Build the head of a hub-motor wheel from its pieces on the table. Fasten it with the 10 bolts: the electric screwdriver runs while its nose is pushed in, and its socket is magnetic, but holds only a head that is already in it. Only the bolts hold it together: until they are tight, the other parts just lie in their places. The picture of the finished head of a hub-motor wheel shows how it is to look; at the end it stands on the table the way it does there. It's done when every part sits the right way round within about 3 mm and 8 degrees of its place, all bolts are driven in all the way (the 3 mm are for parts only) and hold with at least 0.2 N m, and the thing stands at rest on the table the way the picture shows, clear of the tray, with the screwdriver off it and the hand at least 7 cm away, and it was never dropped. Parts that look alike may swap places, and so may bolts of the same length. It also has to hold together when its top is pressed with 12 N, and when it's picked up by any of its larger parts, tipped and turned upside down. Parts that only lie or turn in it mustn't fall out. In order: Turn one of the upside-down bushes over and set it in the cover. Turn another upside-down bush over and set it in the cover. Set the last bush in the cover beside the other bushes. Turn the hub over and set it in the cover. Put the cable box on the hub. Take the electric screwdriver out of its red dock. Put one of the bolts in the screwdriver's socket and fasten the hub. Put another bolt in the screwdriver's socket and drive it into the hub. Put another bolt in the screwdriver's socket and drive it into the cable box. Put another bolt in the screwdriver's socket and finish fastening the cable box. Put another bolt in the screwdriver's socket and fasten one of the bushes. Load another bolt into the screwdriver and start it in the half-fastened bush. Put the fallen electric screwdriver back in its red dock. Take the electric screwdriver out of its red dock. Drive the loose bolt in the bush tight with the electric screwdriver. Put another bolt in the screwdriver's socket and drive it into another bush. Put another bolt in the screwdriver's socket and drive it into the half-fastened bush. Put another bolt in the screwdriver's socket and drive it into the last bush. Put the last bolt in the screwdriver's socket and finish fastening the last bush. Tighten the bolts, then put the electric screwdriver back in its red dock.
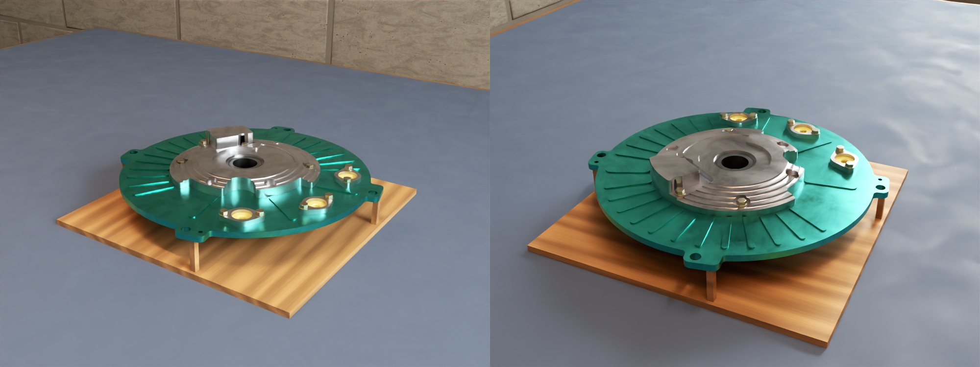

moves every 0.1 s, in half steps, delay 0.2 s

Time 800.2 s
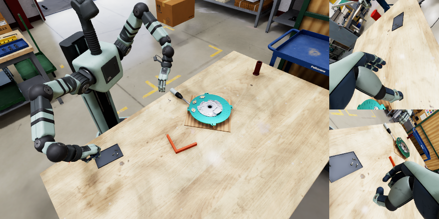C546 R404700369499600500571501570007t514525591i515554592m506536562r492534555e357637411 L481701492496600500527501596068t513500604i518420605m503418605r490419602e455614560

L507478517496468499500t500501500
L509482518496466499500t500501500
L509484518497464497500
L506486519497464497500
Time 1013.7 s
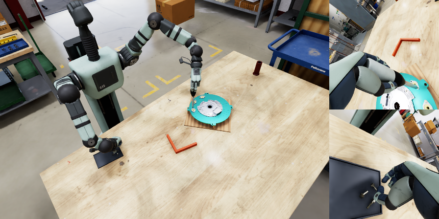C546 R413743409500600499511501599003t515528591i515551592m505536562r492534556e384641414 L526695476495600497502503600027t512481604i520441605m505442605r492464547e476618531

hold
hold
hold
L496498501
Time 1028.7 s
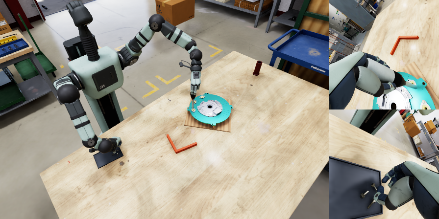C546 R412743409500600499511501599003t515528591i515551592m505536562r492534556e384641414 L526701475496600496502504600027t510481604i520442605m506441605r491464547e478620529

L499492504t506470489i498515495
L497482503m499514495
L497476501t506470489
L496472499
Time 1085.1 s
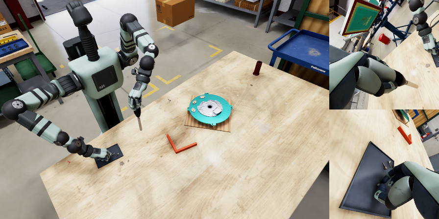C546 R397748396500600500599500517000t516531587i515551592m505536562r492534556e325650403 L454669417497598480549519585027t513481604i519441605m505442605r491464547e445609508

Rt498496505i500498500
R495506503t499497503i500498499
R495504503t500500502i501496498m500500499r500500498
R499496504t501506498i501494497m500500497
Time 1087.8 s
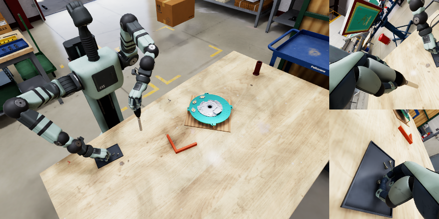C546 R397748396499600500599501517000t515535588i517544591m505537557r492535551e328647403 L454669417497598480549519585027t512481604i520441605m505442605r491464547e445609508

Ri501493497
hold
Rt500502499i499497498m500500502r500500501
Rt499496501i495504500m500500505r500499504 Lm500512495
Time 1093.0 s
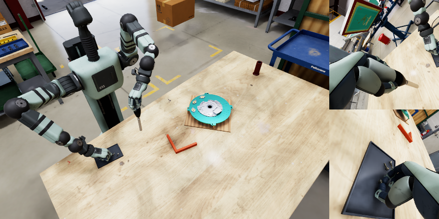C546 R398749397499600500599501514000t515533588i516547589m506537558r492534552e329647403 L454669417497598480549519585027t513481604i520441605m505442605r491464547e445609508

Rt500497502i500502501m500501498r500501498
Rt500498501i500501500m500500502r500501500
R499500504t500499500r500500502
Rt500502499i500498500r500500502
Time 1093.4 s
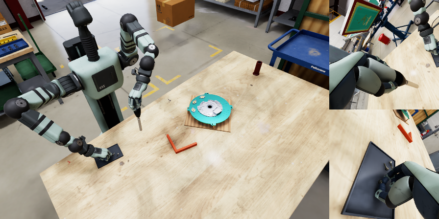C546 R398749397499600500599501514000t515533589i516547591m506537555r492534550e329647403 L454669417497598480549519585027t513481604i520441605m505442605r491464547e445609508

R499500502t500500501i500500502m500500505r500499505
R501502503t500501500i500500501m500500505
R499502502t500503499i500498499m500500502r500500501
R499500502t500504498m500500498r500500498
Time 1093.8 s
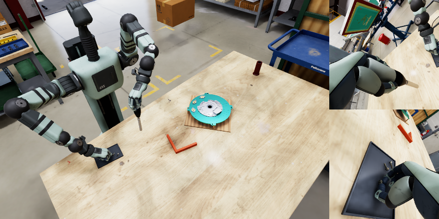C546 R398749397499600500599501514000t515532590i516546591m506537558r492534552e329647403 L454669417497598480549519585027t513481604i520441605m505442605r491464547e445609508

Rt501506497i501496498
Rt501505498m500500497r500500498
Rm500500497r500500498
Rr500500498
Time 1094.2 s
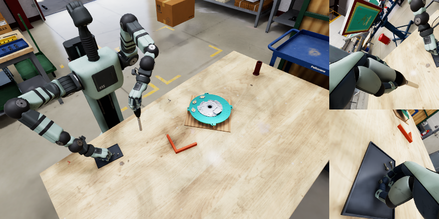C546 R398749397499600500599501514000t515534589i516546590m506537559r492534552e329647403 L454669417497598480549519585027t513481604i520441605m505442605r491464547e445609508

Ri500495498m500500497r500500498
Rr500500498
Rt501505498m500500498r500500498e534480500
Rt501509495i502492495m500501498r500501498
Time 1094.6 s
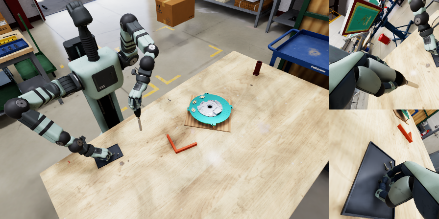C546 R398749397499600500599501514000t515534589i516546590m506537556r492534550e329647403 L454669417497598480549519585027t513481604i520441605m505442605r491464547e445609508

Ri502491495
Rt501509495
Rt501507497i501492496r500501499
Rt501506497i501494497
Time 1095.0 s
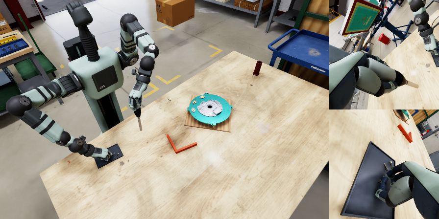C546 R398749397499600500599501514000t515535589i517546591m506538553r492535548e333644403 L454669417497598480549519585027t513481604i520441605m505442605r491464547e445609508

Rt501503499i501496498m500500501r500501501
Ri500496498m500500502r500500502
Rm500499503
Rt501502500i500497499r500499502
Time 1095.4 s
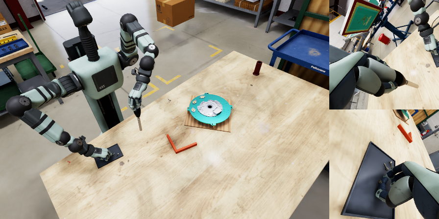C546 R398749397499600500599501514000t515535589i516546591m506538553r492536548e333644403 L454669417497598480549519585027t513481604i520441605m505442605r491464547e445609508

Rm500499502
Rt501502499m500500502r500499502
Rt501503499
Rt501504498i501497498
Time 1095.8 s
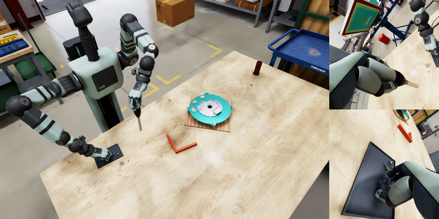C546 R398749397499600500599501514000t515534590i516546591m506537556r492535550e333644403 L454669417497598480549519585027t513481604i520441605m505442605r491464547e445609508

Ri501496498
Rt501505498i501495497m500500499r500500499
hold
Rt501506497i501494496r500501499
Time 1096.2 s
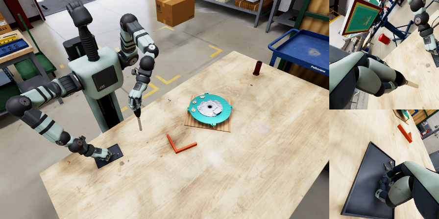C546 R398749397499600500599501514000t515534590i516546591m506537557r492534551e333644403 L454669417497598480549519585027t513481604i520441605m505442605r491464547e445609508

Rt501507497m500500499r500501499
Ri500493496m500500498r500501499
Rt501507497i500492496r500500499
Rt501506497i500493496m500501499r500500499
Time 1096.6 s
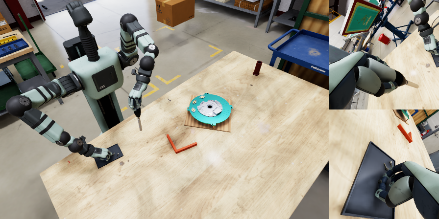C546 R398749397499600500599501514000t515535589i517545591m506537556r492535550e333644403 L454669417497598480549519585027t513481604i520441605m505442605r491464547e445609508

Rt501505498i501494497
R499498502
R499494502 L501494504
R503482503503500499500t502506497 L500486506
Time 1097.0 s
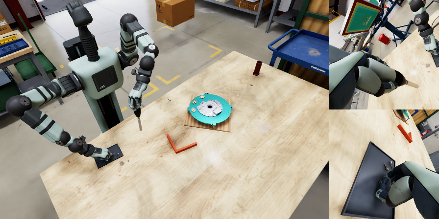C546 R398749397499600500599501514000t515535589i516545591m506537555r492535549e333644403 L454669417497598480549519585027t513481604i520441605m505442605r491464547e445609508

R508468502504500499500 L499478510
R511456504509502499500t502507496i502492495 L500472513
R515448507516504497500t501508496 L504468514500498500500
R521446507522504497500i501491495 L508466513501496503500
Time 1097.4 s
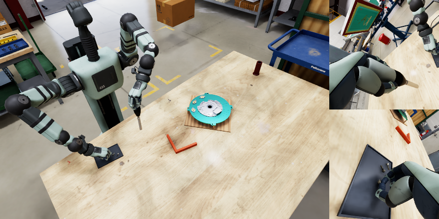C546 R399746397499600502599500514000t515535590i516545591m506538555r492535549e332642404 L454667418497598480549519585027t513481604i520441605m505442605r491464547e445608509

R528450505528504497500t501509495i500491494m500500499r500500499 L508466513503496503500
R536456505531504495500t501510494i499490493 L513470513503494503500
R538462506531506495500r499501499 L515476513503494505500
R537468508532506498500t502510494m500500499 L514482515503494505500
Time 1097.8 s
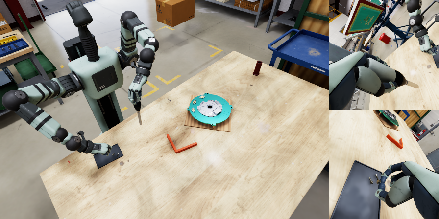C546 R403735399502598518599496510000t515535590i519545591m506538554r492535548e331639406 L455660420496598481547519586027t513481604i520441605m505442605r491464547e446607513

R535474509532506498500r500501499 L512490514501494503500t503471490
R537478510533506496500 L509494511501494503500
R541478509533506496500 L504496508501496503500
R544480508535504497500
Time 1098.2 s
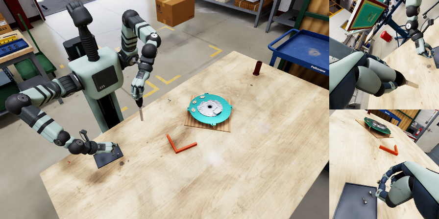C546 R412727401505591541600492504000t515535590i517545591m506538553r491536547e333643403 L458657423494598482542519589027t513481604i520441605m505442605r491464547e447607515

R542482507535504497500
R537486508532506498500
R537486508532506498500t503510494 Lm499512496
R537486508532504498500 L499498504
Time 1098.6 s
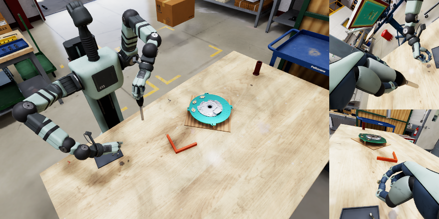C546 R422722403510575566599489498000t515535590i517545591m506538553r492537547e339654399 L459657423493598483540518590027t513481605i520441605m505443605r491464547e447607516

R537488510534504499500
R536488512534504499500
R540488513534504499500
R542488514534504499500
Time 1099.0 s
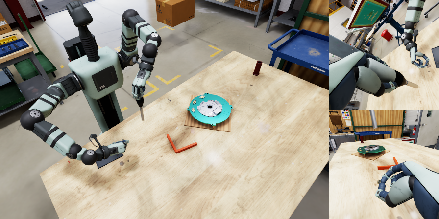C546 R430719405512558581599490492000t515535590i517545591m506538553r492537547e342662396 L458657423493598483540518590027t513481605i519441605m504443605r491464547e447607515

R541488516534502499500
R539490515534502500500
R539490517534502500500
R538490519532502500500
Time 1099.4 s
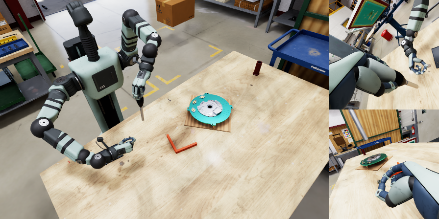C546 R439716407514535593599492488000t515535590i517545591m506538553r492537547e348674395 L458657423493598483540518590027t513481605i519441605m504443605r491464547e447607515

R537490521532502500500
R537492521532502500500 Lt502471489
R539492523532502500500
R534492524530502499500
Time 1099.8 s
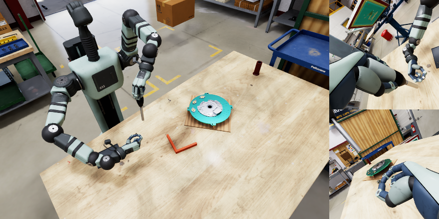C546 R448713411515511598599496485000t515535590i517545591m506538553r492537547e354685396 L459657423493598483540518590027t513481605i519441605m504443605r491464547e447607515

R526494523523500499500
R519496519516500501500 Lm501512495
R511496516510500501500 L499496504t503471490
R505496510506500500500
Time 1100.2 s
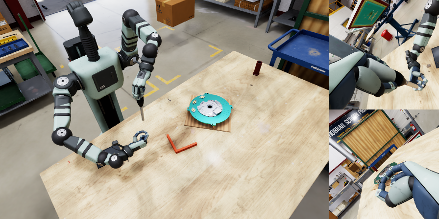C546 R455711415515489598599499484000t515535590i517545591m506538553r492537547e359695399 L459657423493598483540518590027t512481604i519441605m504443605r491464547e447607515

hold
hold
R499498504
Rt503510494
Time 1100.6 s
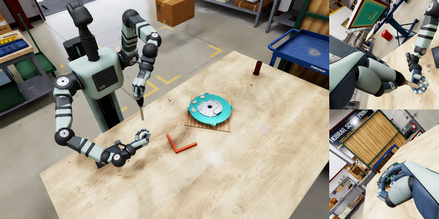C546 R457711417515483597599500484000t515535590i517545591m506538553r492537547e360697400 L459657423493598483541518590027t512481604i520441605m505442605r491464547e447607516

hold
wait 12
Lt504471489
hold
hold
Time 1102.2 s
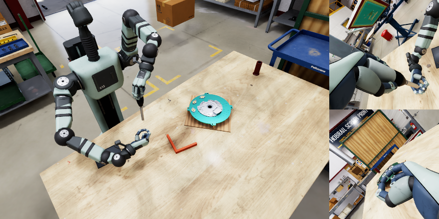C546 R457711417515484597599500484000t516535590i517545591m506538553r492537547e360697400 L459657423493598483540518590027t512481604i520441605m505443605r491464547e447607516

Rt504510494
hold
hold
Lt503471490
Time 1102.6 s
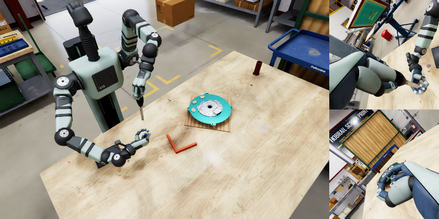C546 R457711417515484597599500484000t516535590i517545591m506538553r492537547e360697400 L459657423493598483540518590027t513481604i520441605m505443605r491464547e447607516

hold
Rt502511494
hold
hold
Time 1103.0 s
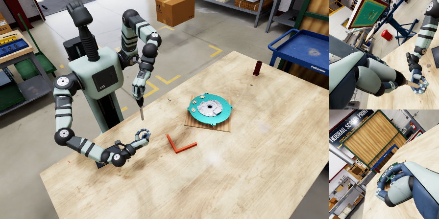C546 R457711417515484597599500484000t517535590i517545591m506538553r492537547e360697400 L459657423493598483540518590027t513481605i520441605m505443605r491464547e447607516

R499498502497500501500 L499502502500502500500
L497506501500506500500
R499498502495500503500 L496512501499510497500
R497498501492500506500 L496520499499512497500
R497496501491500508500 L499526496499516497500
R499498502491500508500 L501526496499518497500
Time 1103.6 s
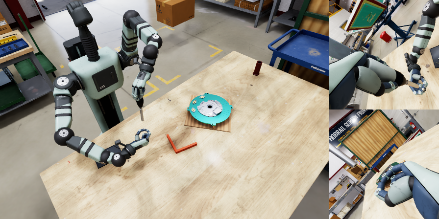C546 R457711417516487598599501484000t517535590i517545591m506538553r492537547e360694399 L458659422493598483546518587027t513481605i520441605m505443605r491464547e449608513

R500498500492500506500t501510494 L501524498501516498500
R497498501492500506500 L500518500500514500500
L497512501498510499500
R499498504497500501500 L499504502t502471489
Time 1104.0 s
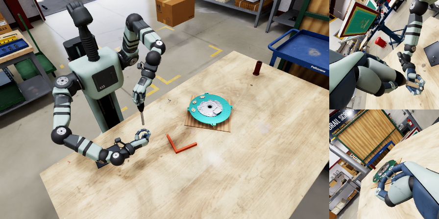C546 R457711416516494598599506484000t517535590i517545591m506538553r492537547e359689398 L458666421493598484556517581027t513481605i520441605m505443605r491464547e453611509

L499500504500502500500
hold
Lt502471490
L499496502
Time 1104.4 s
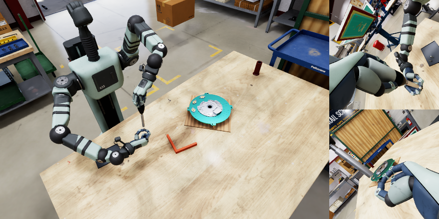C546 R457711417516496599598507484000t517535590i517545591m506538553r492537547e359689398 L458667421492598484559518579027t513481604i520441605m505443605r491464547e454612509

Ri501490493
hold
hold
Ri502491494
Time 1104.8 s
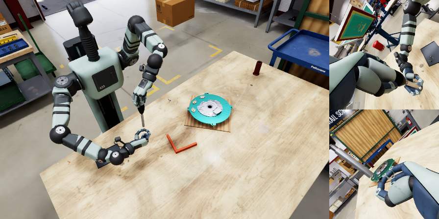C546 R457711417516496599598507484000t517535590i517545591m506538553r492537547e359689398 L458667421492598484559518579027t513481605i520441605m505443605r491464547e454612509

hold
hold
hold
hold
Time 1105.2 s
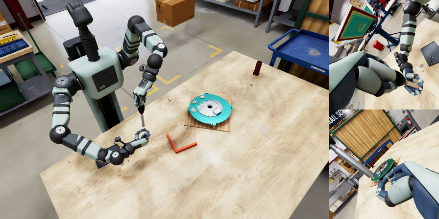C546 R457711417516496599598507484000t517535590i516545591m506538553r492537547e359689398 L458667421492598484559518579027t513481605i520441605m505443605r491464547e454612509

hold
hold
hold
Rt501510494
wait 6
Rt500510494
hold
hold
hold
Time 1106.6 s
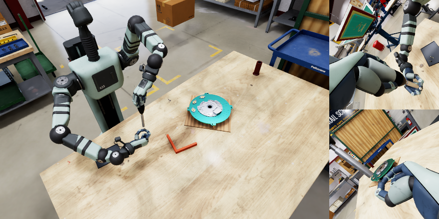C546 R457711417516496599598507484000t517535590i516545591m506538553r492537547e359689398 L458667421492598484559518579027t513481605i520441605m505443605r491464547e454612508

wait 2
L501498504
L505502504501502503500
L510508503503504505500
L516512503501504509500
L518512504501504509500
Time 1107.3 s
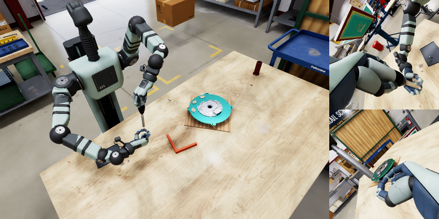C546 R457711417516496599598507484000t517535590i516545591m506538553r492537547e359689398 L459668421491598485560518578027t513481605i520441605m505443605r491464547e455612508

L513510504500504506500
R499496504 L505508504
L499506504t503471490
L497504503500500500500
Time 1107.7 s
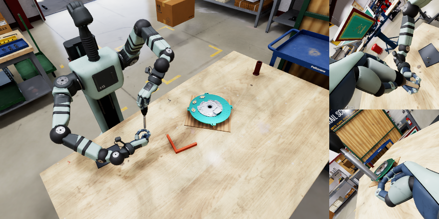C546 R457711417516496599598507484000t517535590i516545591m506538553r492537547e359689398 L462671421485598486561521577027t513481605i520441605m505443605r491464547e461616507

Ri502490493 L497502501
L498500499
hold
L498498499
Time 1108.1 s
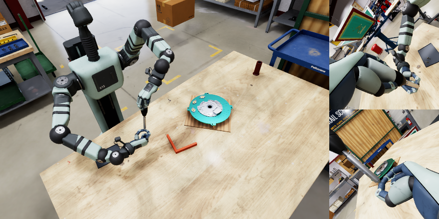C546 R457711417516496599598507484000t516535590i516545591m506538553r492537547e359689397 L462672421485598486561521577027t513481605i520441605m505443605r491464547e461617506

hold
L498500499502502501500
L497500495503508499500
L496498492505512497500t504471490
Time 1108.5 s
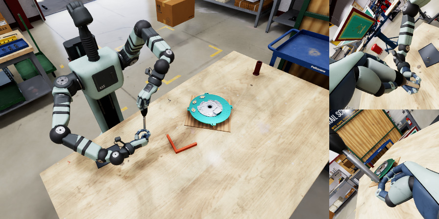C546 R457711417516496599598507484000t516535590i516545591m506538553r492537547e359689398 L462672420485598486561520576027t513481605i520441605m505443605r491464547e462617506

L496498492507514498500
L496496492505514497500
L497494495505514497500
L497494495505514497500
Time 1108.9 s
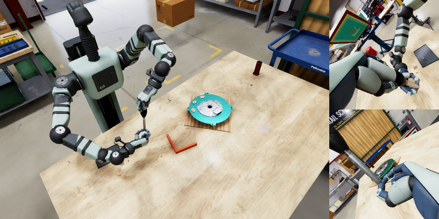C546 R457711417516496599598507484000t516535590i516545591m506538553r492537547e359688397 L461672418485599492568516571027t514481605i520441605m505443605r491464547e465621502

Rt500510494 L496496494505514497500
L497498495504512499500
Lt502471489
L499496504t502471490
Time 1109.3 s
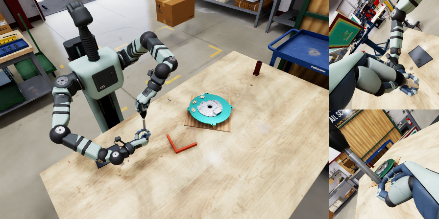C546 R457711417516496599598507484000t516535590i516545591m506538553r492537547e359688397 L461672416487599498576512564027t514481605i520441605m505443605r491464547e468628497

L498494506500500500500
hold
hold
hold
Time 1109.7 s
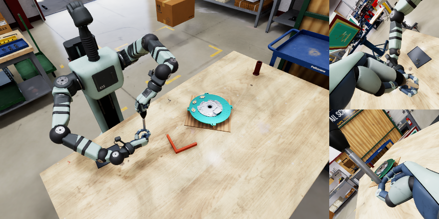C546 R457711417516496599598507484000t516535590i516545591m506538553r492537547e359688397 L461672416486599499577511563027t514481605i520441605m505443605r491464547e470631496

R499500502t500507496i501493495 Lt501471490
Rt500502499i500498499
R499500504t500499500i501500500
Ri500501500
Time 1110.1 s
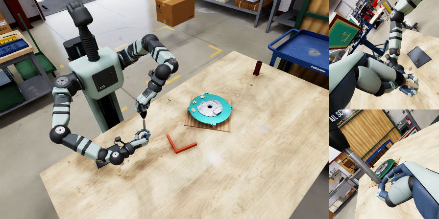C546 R457711416516496599598507484000t516535590i516545591m506538553r492537547e359688397 L461672416486599499577511563027t513481605i520441605m505443605r491464547e470631496

Rt500499500 Lt503471490
Rt500499500i500501500
Rt500496500i500503500
Rt499492500i499507500m500499503r500499503
Rm500500505r500499504 Lm499512495
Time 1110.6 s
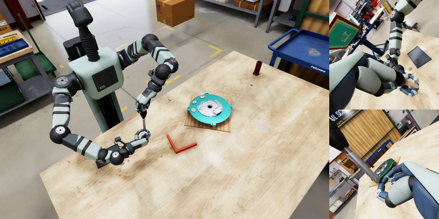C546 R457711417516496599598507484000t516533590i516547592m506538553r492537547e359689398 L461672416486599499577511563027t512481605i520441605m505443605r491464547e470631496

Rr500499504
Rm499500505r500499504
Rm499499504r500499504
Rm500499504r500499504
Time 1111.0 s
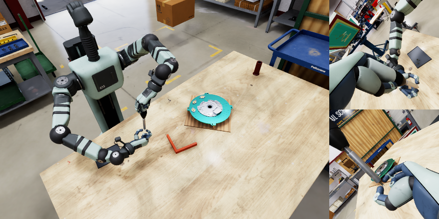C546 R457711417516496599598507484006t515526590i515553592m506537557r492535550e359689398 L461672416486599499577511563027t512481604i520441605m504443605r491464547e470631496

Rm500500502
hold
hold
hold
